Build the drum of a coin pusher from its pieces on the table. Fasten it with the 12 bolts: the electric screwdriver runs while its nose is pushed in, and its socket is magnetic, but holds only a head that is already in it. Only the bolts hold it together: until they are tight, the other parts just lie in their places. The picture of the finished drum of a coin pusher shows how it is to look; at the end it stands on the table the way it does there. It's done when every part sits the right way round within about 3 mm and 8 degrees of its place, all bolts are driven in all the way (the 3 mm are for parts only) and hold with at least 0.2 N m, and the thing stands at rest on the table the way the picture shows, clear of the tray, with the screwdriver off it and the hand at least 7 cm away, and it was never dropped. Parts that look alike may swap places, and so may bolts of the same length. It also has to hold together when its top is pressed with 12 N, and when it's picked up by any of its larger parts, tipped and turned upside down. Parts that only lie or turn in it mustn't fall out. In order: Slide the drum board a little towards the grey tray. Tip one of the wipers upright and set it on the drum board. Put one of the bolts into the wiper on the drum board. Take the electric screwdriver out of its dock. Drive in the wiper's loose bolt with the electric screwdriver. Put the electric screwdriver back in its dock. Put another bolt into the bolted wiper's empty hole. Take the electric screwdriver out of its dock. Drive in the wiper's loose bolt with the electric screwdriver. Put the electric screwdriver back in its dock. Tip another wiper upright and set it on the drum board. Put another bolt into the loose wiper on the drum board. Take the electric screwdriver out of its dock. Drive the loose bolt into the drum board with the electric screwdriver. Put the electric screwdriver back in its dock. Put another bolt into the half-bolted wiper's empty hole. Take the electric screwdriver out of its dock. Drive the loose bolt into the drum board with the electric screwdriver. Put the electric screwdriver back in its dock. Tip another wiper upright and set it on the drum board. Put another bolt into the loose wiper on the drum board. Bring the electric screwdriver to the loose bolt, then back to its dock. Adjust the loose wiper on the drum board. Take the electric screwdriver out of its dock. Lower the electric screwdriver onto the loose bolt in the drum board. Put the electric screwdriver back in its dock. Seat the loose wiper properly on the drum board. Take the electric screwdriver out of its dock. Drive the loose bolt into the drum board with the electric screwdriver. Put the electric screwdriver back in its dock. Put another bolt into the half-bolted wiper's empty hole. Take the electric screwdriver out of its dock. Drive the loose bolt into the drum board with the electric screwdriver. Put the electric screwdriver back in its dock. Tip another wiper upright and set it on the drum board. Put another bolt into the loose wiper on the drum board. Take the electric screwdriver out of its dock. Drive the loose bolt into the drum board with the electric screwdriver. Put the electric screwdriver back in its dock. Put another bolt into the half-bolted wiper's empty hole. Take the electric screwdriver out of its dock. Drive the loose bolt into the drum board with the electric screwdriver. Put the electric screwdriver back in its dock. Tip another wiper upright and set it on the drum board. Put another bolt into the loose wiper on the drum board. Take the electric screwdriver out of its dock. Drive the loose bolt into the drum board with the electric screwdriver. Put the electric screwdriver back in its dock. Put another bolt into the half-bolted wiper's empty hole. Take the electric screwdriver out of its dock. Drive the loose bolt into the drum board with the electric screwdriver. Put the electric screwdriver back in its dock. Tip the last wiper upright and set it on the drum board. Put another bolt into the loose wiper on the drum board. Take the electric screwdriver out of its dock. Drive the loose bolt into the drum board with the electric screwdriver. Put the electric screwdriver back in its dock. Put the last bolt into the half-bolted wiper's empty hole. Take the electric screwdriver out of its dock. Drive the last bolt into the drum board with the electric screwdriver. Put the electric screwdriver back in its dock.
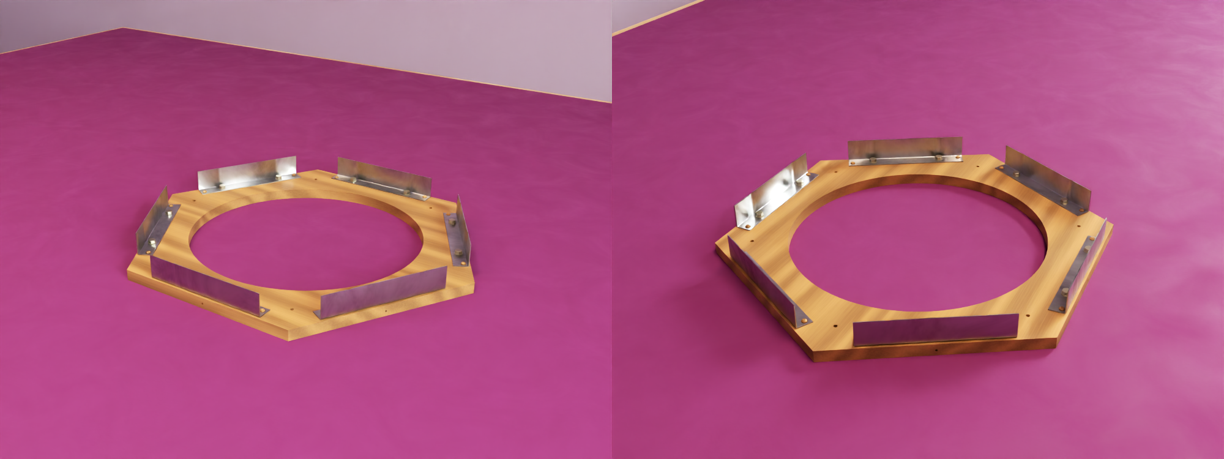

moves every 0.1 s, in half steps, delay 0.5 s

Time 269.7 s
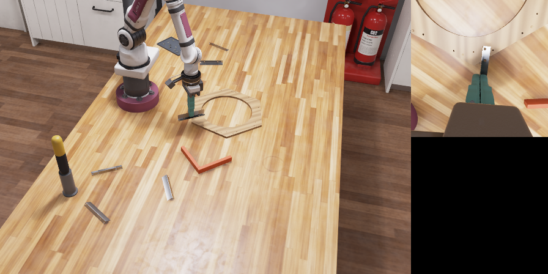C542 R492765577500600499543499410000

R505504545502426501500
R500510551500438500500
R492516558501458498500
R490522549503478499500
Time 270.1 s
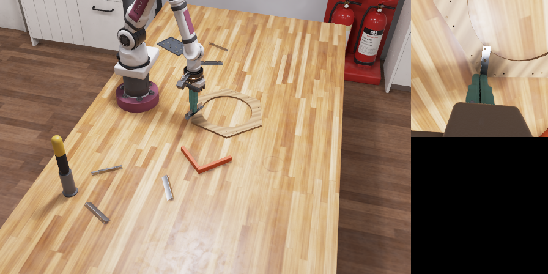C542 R494766585500600499587499451000

R494526526
R498522508
R499512502
R499502502500500500500
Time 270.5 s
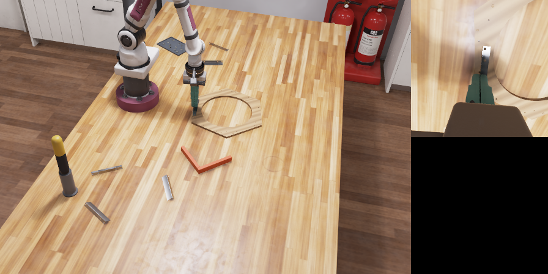C542 R495767594500600498599500490000

hold
R500500500
hold
hold
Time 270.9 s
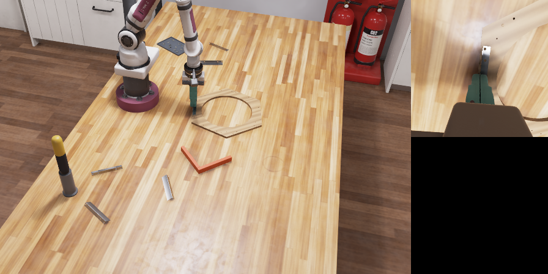C542 R494772599500600500600500496000

hold
hold
hold
hold
hold
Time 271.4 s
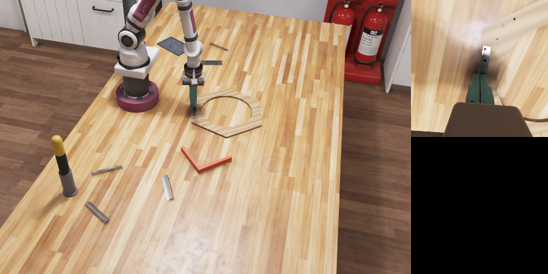C542 R494772599500600500600500496000

hold
hold
hold
R500502500
R500506500
R500510500
R500508500
R500504500
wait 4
